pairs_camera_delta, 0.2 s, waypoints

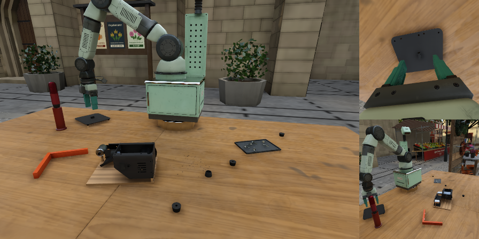R -489 -75 1066, 0 95 32, 76 21 -62, 70. Camera 353, 0 -95 -32

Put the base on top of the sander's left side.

position x=-1 y=+19 z=+5 grip=-33
